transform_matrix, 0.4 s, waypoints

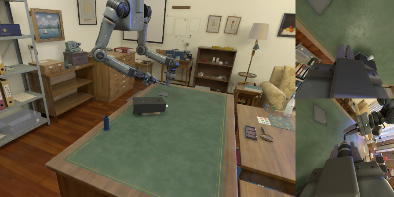R 245 66 243, 49 77 -40, 55 8 83, 37. L 334 195 185, -21 -8 -97, 79 -61 -12, 10. Base. Camera 783 -1431 750, -34 85 -40, 92 39 5
right matrix: -0.676 0.548 0.492 0.245 0.628 0.079 0.774 0.066 0.385 0.833 -0.397 0.243; gripper: 0.037
left matrix: 0.582 0.785 -0.211 0.334 0.791 -0.607 -0.077 0.195 -0.188 -0.122 -0.975 0.185; gripper: 0.010
base: 0.000 0.000 0.000

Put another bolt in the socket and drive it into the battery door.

right matrix: -0.392 0.784 0.481 0.272 0.777 0.002 0.630 -0.050 0.493 0.621 -0.610 0.272; gripper: 0.027
left matrix: 0.541 0.837 -0.078 0.312 0.840 -0.543 -0.001 0.293 -0.043 -0.065 -0.997 0.116
